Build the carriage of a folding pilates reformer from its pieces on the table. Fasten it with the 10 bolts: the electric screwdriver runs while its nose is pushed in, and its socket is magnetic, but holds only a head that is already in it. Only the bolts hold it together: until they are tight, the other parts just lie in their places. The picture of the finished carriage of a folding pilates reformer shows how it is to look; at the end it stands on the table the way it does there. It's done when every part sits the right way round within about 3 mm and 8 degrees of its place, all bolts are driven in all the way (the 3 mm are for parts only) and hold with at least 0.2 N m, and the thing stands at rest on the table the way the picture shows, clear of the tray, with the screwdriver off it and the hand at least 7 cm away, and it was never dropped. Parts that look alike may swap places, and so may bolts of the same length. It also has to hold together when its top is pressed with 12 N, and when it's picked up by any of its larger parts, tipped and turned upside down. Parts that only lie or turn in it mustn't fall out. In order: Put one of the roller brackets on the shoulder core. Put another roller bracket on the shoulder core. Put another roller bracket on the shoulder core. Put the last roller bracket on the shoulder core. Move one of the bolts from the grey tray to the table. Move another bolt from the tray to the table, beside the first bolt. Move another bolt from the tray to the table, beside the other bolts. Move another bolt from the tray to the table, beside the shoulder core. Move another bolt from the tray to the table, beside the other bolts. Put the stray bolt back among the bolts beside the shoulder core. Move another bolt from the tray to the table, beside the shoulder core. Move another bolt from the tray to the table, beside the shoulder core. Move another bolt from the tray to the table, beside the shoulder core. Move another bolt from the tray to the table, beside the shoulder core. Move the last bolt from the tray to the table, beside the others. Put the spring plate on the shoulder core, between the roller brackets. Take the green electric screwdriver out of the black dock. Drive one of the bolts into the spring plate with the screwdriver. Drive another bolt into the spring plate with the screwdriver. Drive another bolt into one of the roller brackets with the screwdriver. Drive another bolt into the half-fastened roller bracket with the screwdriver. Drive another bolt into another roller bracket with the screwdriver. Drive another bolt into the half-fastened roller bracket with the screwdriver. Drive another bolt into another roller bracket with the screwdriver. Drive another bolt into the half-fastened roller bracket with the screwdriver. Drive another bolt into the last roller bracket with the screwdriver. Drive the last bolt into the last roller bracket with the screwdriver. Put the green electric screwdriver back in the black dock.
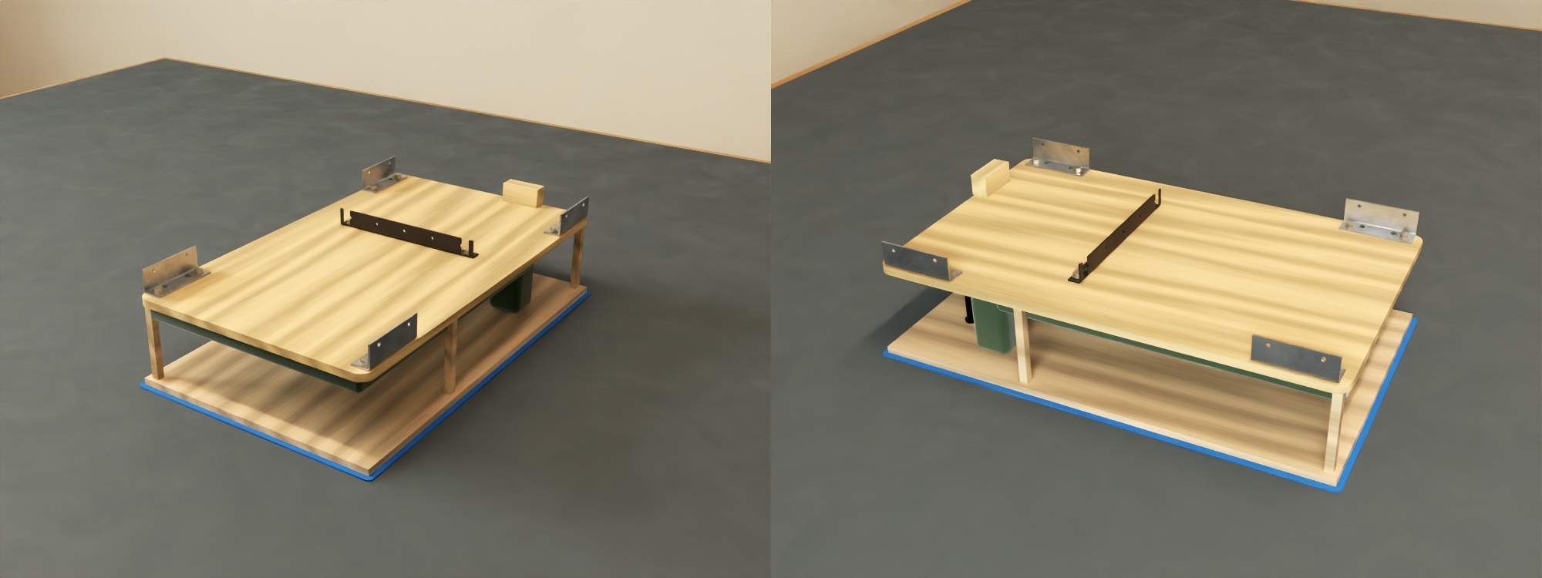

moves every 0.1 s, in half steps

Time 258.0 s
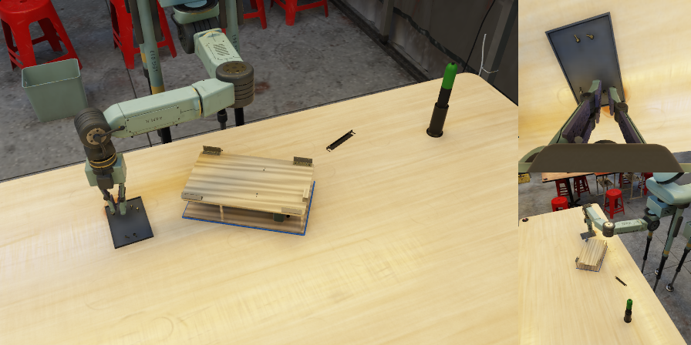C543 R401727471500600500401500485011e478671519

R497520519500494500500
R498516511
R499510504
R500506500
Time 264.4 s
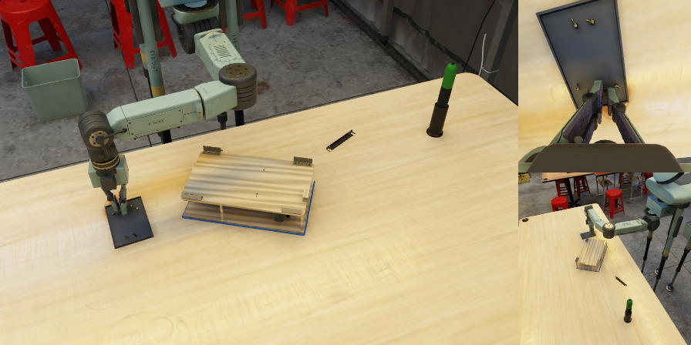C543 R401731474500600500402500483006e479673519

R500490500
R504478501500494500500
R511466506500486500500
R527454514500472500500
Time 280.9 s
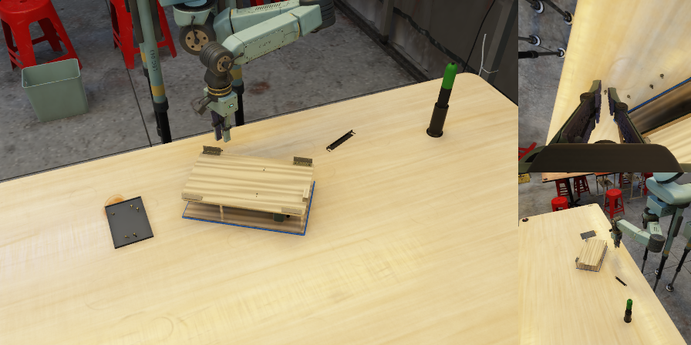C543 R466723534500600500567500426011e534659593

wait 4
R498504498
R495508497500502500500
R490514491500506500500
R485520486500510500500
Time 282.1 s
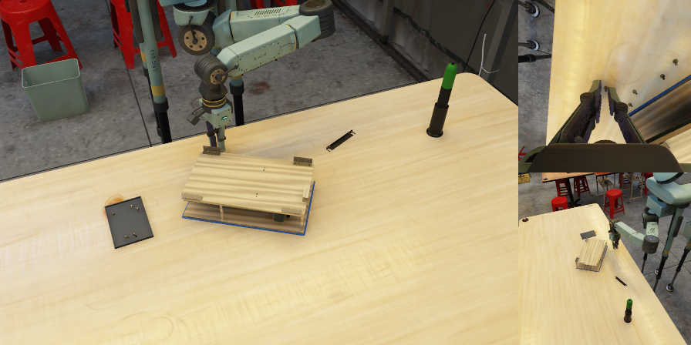C543 R461730530500600500560500420011e533662585

R500512498
R502506498
hold
hold
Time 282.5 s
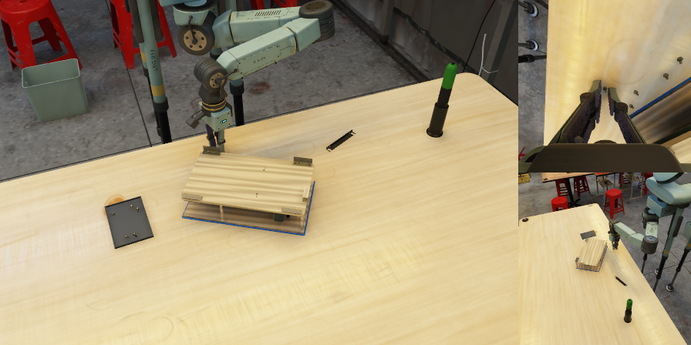C543 R461731530500600500559500419011e533662584

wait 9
R500502500500500500494
R500502500500500500494
R500502500500500500495
R500500500
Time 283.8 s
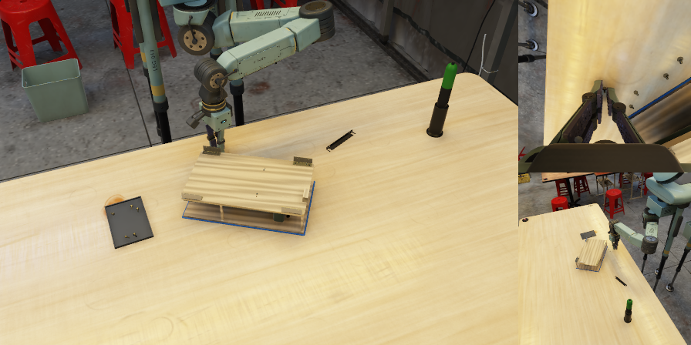C543 R461732530500600500559500419006e533663584

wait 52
R500498500
R500494500
R502486500500498500500
R504472497500494500500
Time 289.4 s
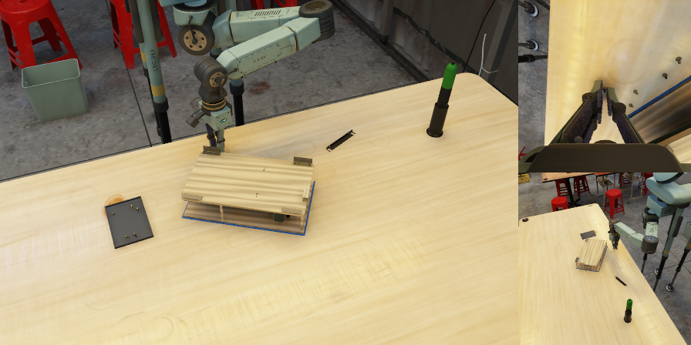C543 R461730530500600500560500420006e533662585

R507454491500488500500
R513434482500480500500
R524422472500472500500
R534418462500464500500
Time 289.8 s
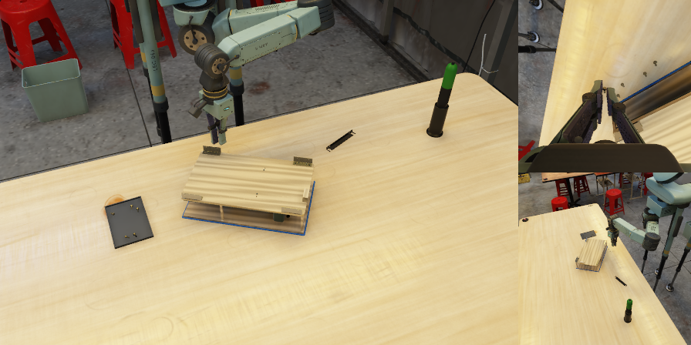C543 R464718527500600500570500428006e532656586

R541430456500460500500
R539458457500460500500
R536494461500458500500
R530532471500458500500
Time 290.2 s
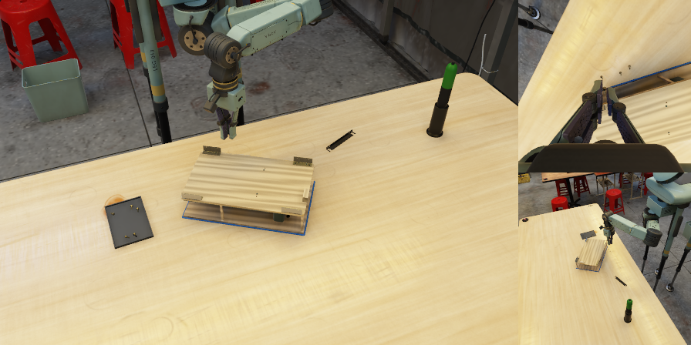C543 R472709518500600500587500451006e531650587

R519558483500462500500
R509570490500466500500
R502566498500472500500
R500550500500480498500
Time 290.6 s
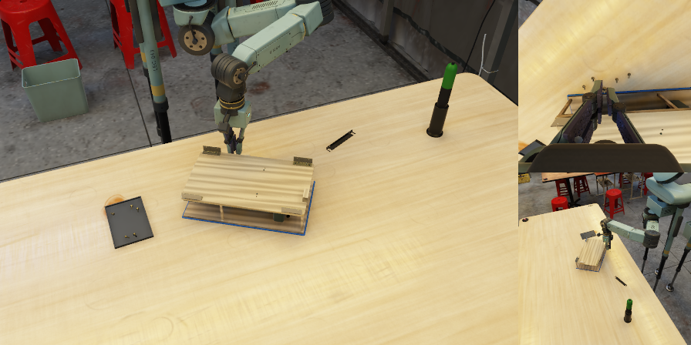C543 R475721515500600501597501474006e531653585

R500532500498488498500
hold
hold
hold
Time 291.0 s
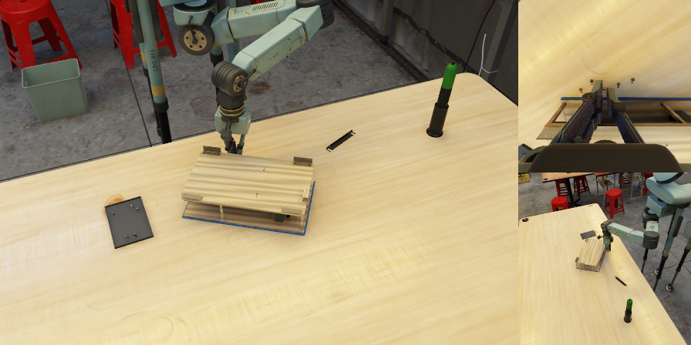C543 R475725515500600500598500479006e531654585

R500500500
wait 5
R500506500
R500512500
R500518500
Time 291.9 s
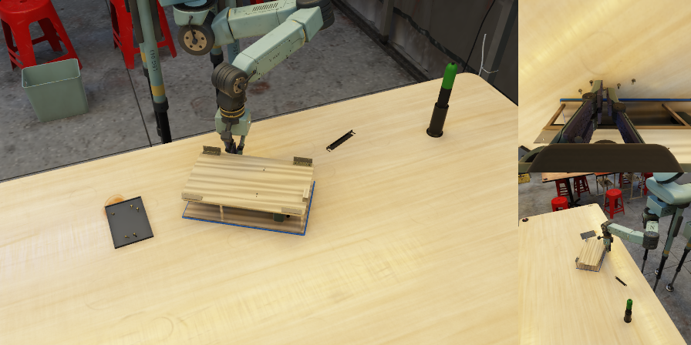C543 R475727515500600500598500479006e532655585

R502520502
R500520502
R500518500
R500512498
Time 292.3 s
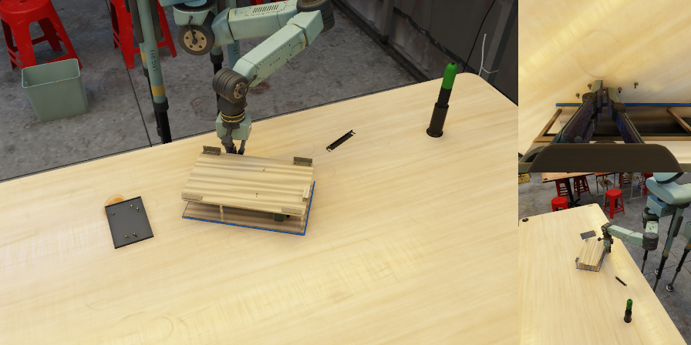C543 R475731515500600500598500479006e532656584

R502508500
hold
R500502500500500500505
hold
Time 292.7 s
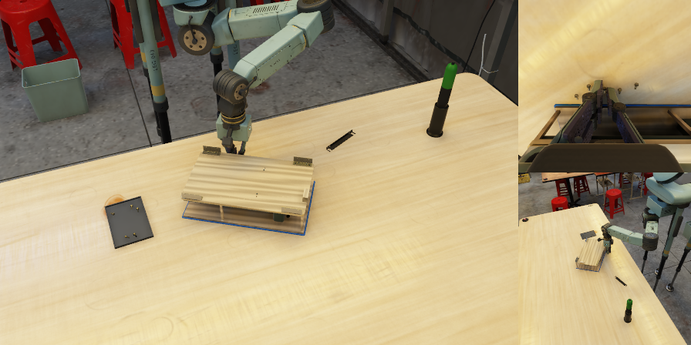C543 R475732515500600500598500479008e532657584

hold
hold
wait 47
R500500500
R500494500
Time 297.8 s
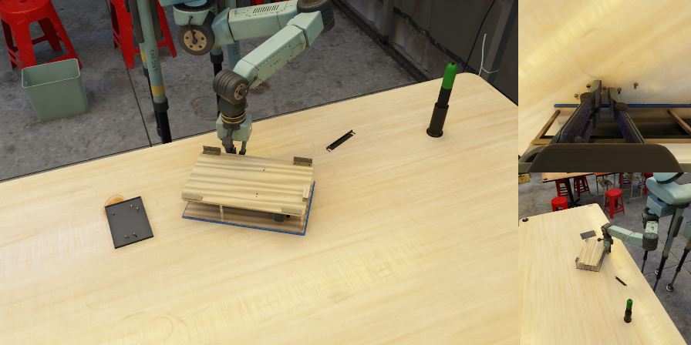C543 R475731515500600500598500479011e532657584

R500480498500502500500
R500462498502504500500
R502444498502508502519e497486505
R502426498502514502500
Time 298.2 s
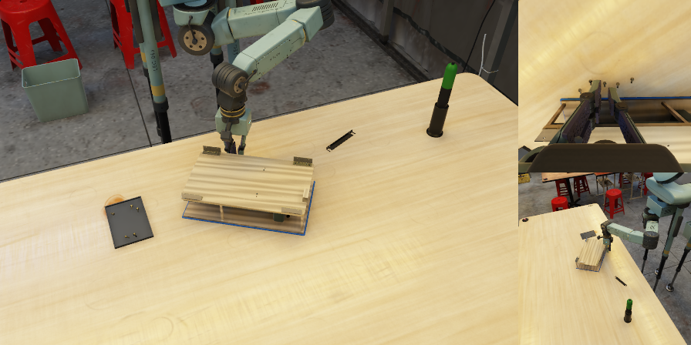C543 R475726515500600501597500477011e531654585

R497416496502520502500
R486414490502526502500
R469428483502528502500
R449448476504528501500
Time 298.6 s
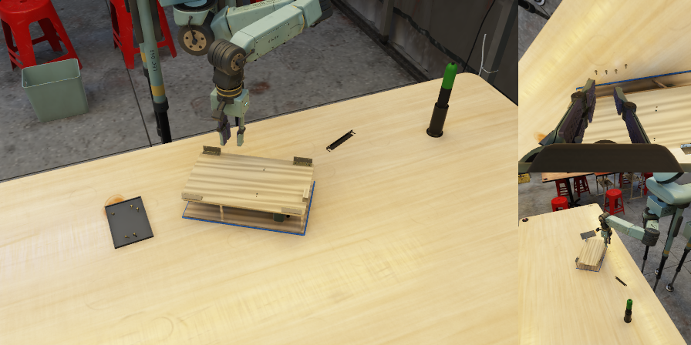C543 R472708513499600502592502460030e529649583

R430470467504528501500
R415488454504530501500
R408498447502528502500
R404502445503528504500
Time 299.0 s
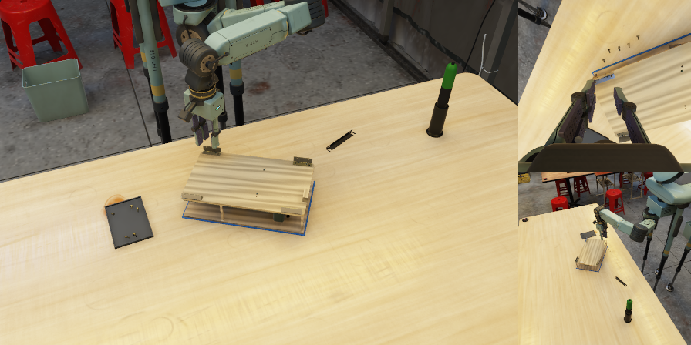C543 R456704505499600505582504442030e521647564

R406504449501528504500
R404506449501528504500
R406514451501528504500
R411524452501528504500
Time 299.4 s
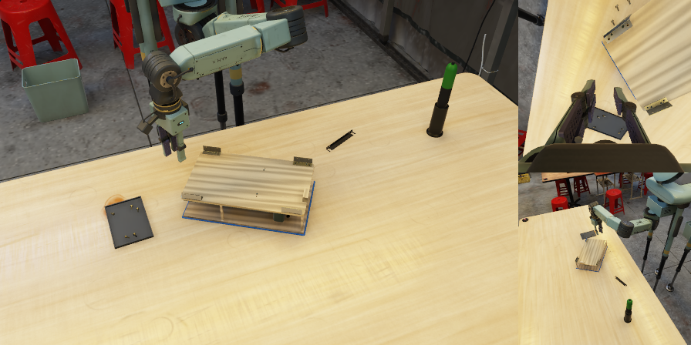C543 R436705494498600508568507427030e509648545

R415534454501528504500
R415538456501528504500
R415542456501528504500
R413548456501528504500
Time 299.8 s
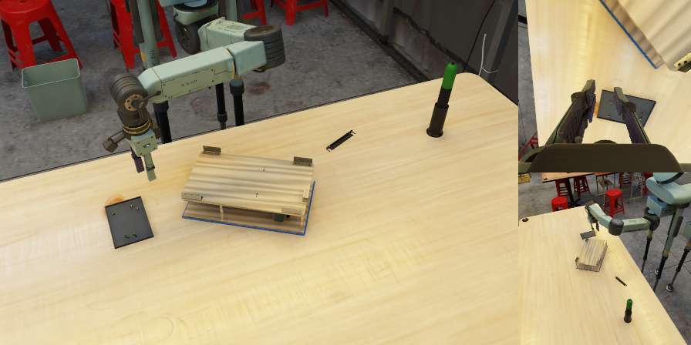C543 R418712485497599510552510415030e494654531

R422548458501526504500
R435542464501522504500
R450532470499518504500
R464522478499512504500
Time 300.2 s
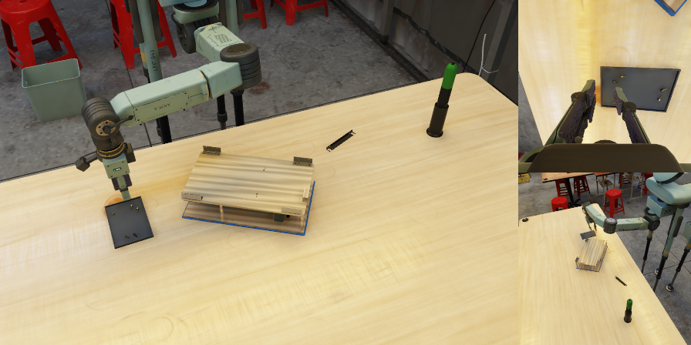C543 R404721477497599512537512408030e481660522

R480512487498506502500
R491506495
hold
hold
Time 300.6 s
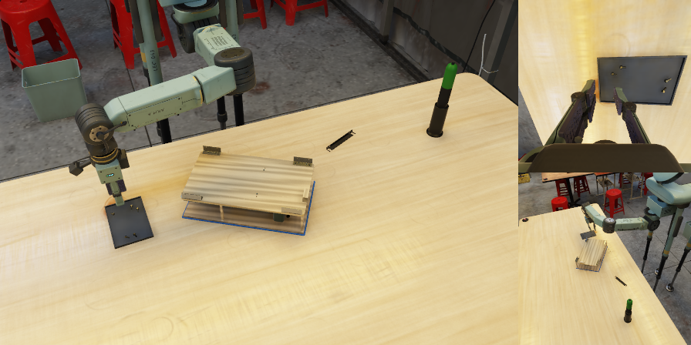C543 R401722476496599511534512407030e478662520

hold
hold
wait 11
R495502497
R491504495
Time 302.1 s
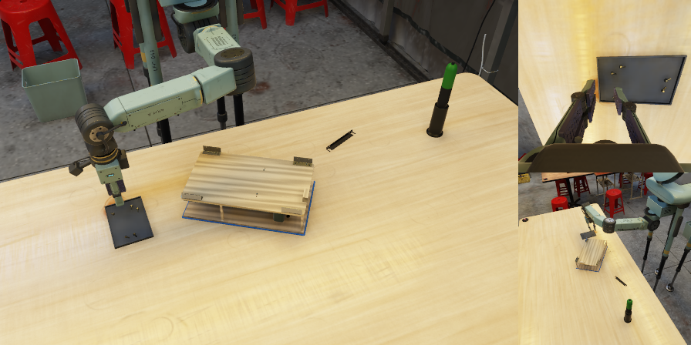C543 R401723475496599511534512407030e478662520

R485508494
R479512495
R477516496
R479518495
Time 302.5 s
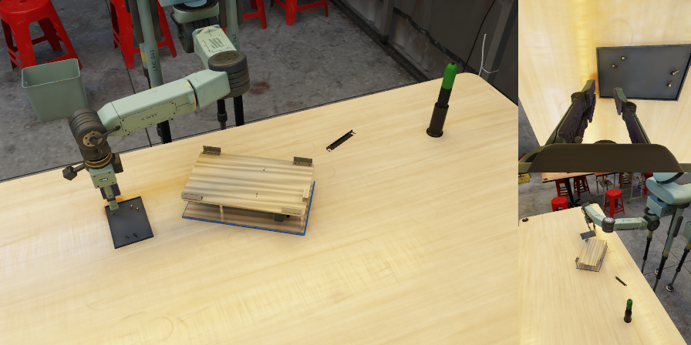C543 R397725474496599511534512407030e474663519

R483518495
R489516496
R496512499
R498508500
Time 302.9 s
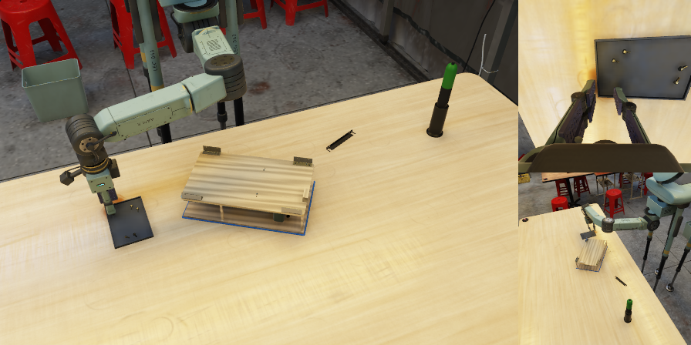C543 R395728474496599511534512407030e472665518

R500506500
R502504498
R504504499
R506504501
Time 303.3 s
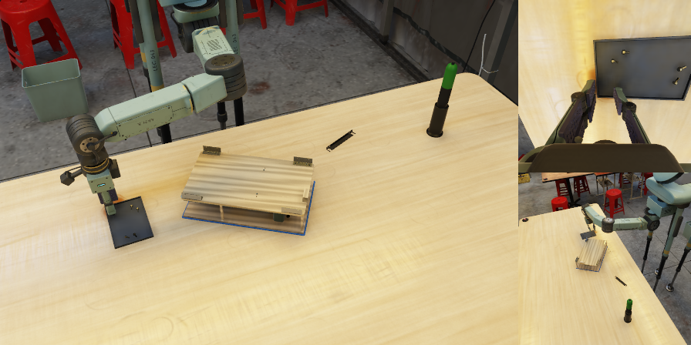C543 R395728474496599511534512407030e472665518

R507504503
R509506503
R507504503
R505500503
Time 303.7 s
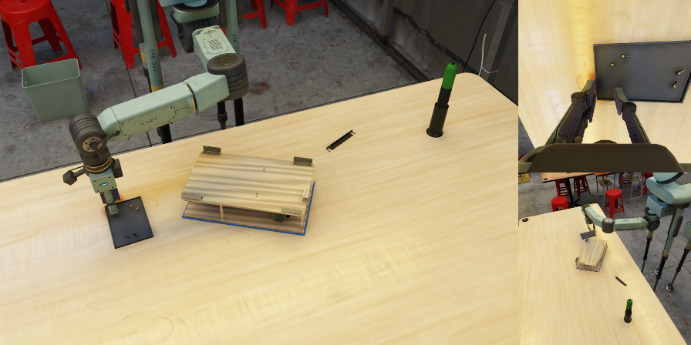C543 R397728474496599511534512407030e474665518

R505494503
R506486501
R512480502
R521474505
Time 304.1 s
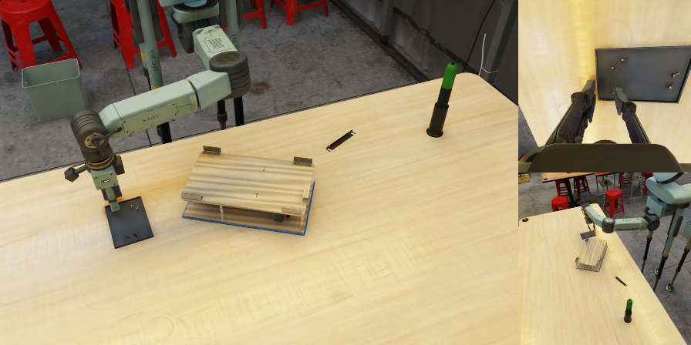C543 R398725475496599511534512407030e475664519

R526472508
R524472508
R518478509
R515484508
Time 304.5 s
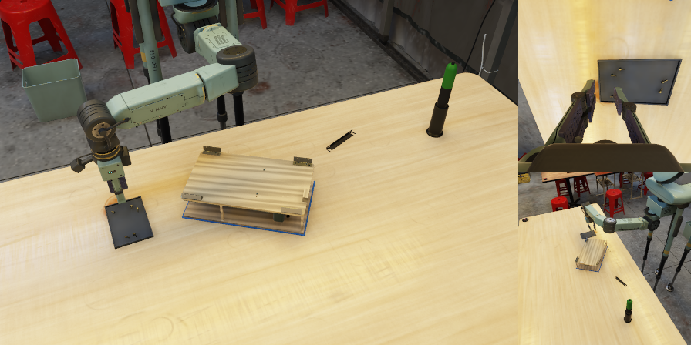C543 R403720476496599511534512407030e479661521

R509490505
hold
hold
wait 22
R500500500500500500482
